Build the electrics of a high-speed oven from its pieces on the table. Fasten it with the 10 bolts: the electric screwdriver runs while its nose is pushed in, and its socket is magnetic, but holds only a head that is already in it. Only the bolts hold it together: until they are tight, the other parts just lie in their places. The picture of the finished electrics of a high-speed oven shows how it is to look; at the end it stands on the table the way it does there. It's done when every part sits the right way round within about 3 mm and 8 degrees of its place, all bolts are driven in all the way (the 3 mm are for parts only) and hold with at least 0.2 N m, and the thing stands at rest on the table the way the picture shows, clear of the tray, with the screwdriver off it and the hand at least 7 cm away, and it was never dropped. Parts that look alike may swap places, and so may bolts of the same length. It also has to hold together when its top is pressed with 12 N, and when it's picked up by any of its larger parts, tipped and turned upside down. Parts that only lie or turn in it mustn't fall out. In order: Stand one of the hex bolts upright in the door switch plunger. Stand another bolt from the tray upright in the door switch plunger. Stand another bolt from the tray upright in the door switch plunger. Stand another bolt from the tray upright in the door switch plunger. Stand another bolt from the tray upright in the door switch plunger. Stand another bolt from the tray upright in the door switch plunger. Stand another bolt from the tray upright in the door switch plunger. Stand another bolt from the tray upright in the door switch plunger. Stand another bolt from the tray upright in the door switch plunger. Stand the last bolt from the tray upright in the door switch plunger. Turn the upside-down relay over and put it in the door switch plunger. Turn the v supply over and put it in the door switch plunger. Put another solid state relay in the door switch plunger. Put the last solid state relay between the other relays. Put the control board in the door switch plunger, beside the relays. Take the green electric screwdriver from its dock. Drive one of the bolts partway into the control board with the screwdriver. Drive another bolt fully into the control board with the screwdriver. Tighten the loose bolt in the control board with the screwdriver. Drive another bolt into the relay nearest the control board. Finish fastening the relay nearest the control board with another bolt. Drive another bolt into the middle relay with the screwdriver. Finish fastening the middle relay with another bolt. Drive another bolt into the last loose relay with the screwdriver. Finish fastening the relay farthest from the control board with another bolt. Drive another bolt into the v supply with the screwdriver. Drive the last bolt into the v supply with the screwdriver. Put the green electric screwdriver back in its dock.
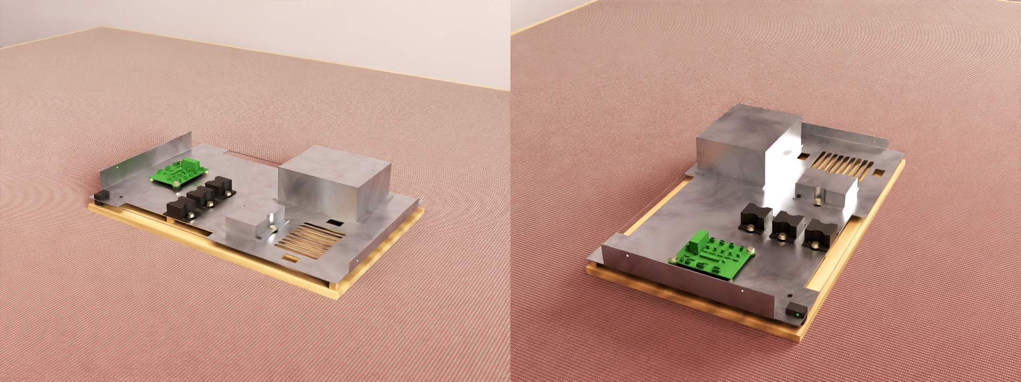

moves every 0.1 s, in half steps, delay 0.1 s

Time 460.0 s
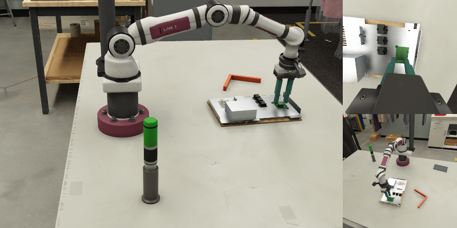C528 R600672607499599512599499517025

R500418500501510502500
R501408502503518501500
R500400500504524500500
R501398497507528501500
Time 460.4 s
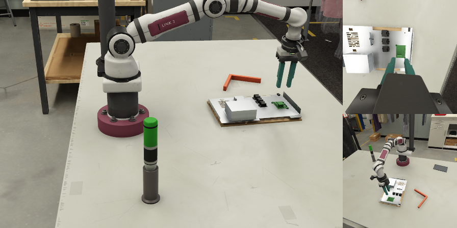C528 R600652607500599514600499505025

R499398494507530501500
R490398489507530501500
R478404478504530500500
R464414464504528500500
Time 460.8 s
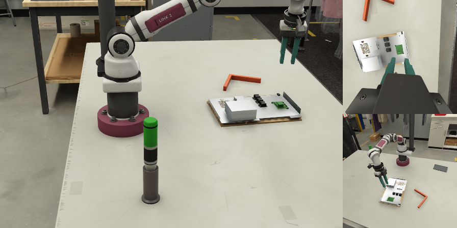C528 R598630604505598518598499483025

R454428454506528499500
R444446447506528499500
R438464439504528500537
R436478431503526501500
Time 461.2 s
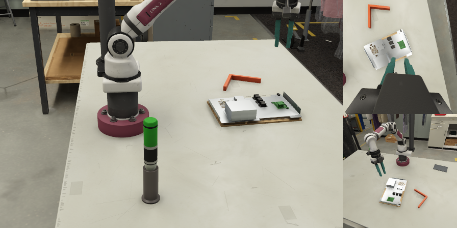C528 R588618595510597521593498464025

R436488425504526500500
R435494423504528500500
R435498423504530500500
R438500421503530501500
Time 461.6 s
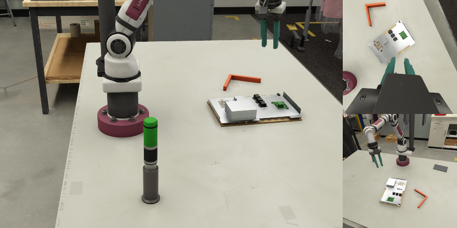C528 R575615579517596523584498446025

R438502417503528501500
R437506415504528498500
R437508415504530498500
R436506413502530499500
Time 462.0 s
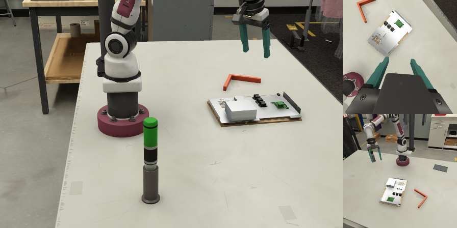C528 R561616561524594522570499429062

R438502412502528499500
R443502412501528497500
R444502410501530497500
R441502409502530499500
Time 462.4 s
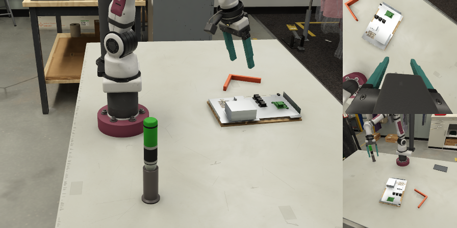C528 R549616543532593519553499415062

R439502410502530499500
R442502411501530497500
R439502414498530496500
R434502417498530496500
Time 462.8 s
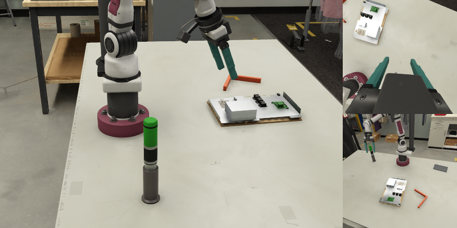C528 R536616523538591514533500406062

R430504419499530498500
R428504424501530497500
R426502428500530496500
R420502430498530496500
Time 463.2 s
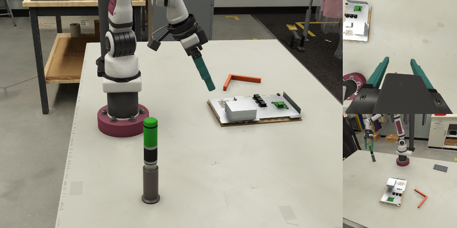C528 R521616507544590506511501401062

R415504437498532496500
R410504442499532498500
R410504445499530498500
R409508447498528496500
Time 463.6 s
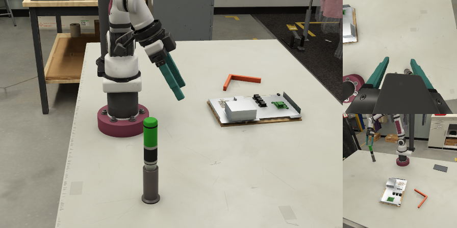C528 R503616493548588495489501401062

R412518450498524496500
R421536454499518498500
R443554466498512501500
R470566479
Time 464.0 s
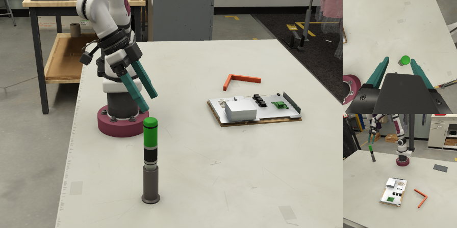C528 R486621483550586487474501404062

R493564490499502503500
R506552495
R512538496
R510528497
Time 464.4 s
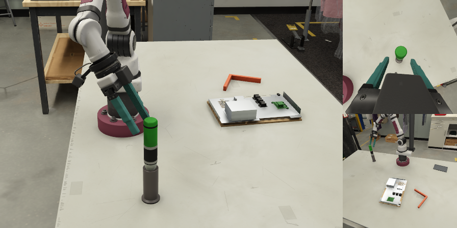C528 R485634481549586486472501404062

R508518498
R506512499
hold
hold
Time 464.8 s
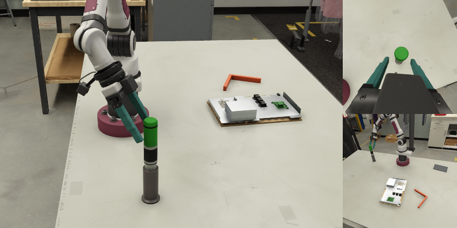C528 R486637481549586486472500404062

hold
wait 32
R502504499500500500484
R505510497
R512520496
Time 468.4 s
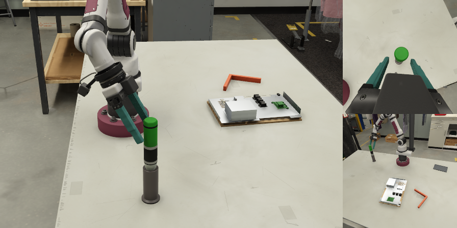C528 R487638481549586486472500404062

R515530495
R519536493
R520534495
R516530496
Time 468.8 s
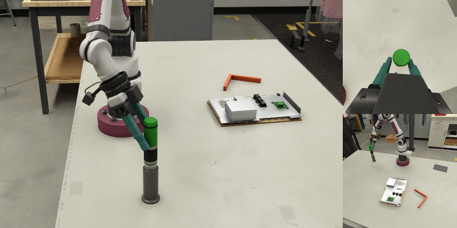C528 R491646479549586487472501404046

R512524496
R507518496
R504510498
R502506499
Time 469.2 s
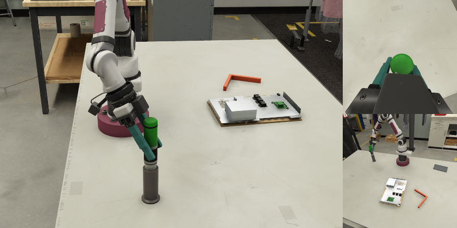C528 R492649479549586486472501404046

hold
hold
R500500500500500500460
R500500500500500500460
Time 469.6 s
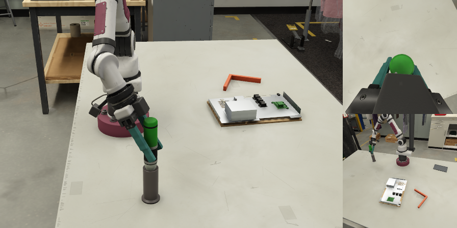C528 R493650479548586486472500404046

R500500500500500500460
R500500500500500500490
R500500500500500500490
R500500500500500500490
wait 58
R500496500
R502490499
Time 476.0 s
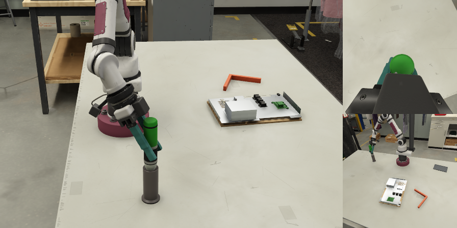C528 R493650479548586486472500404034

R502480499
R500470500
R499462498
R499458498
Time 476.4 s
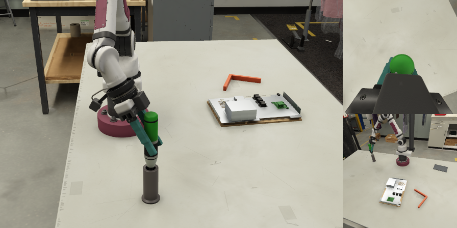C528 R493644479548586486472500404034

R499448498
R500440500
R504430504
R511426513
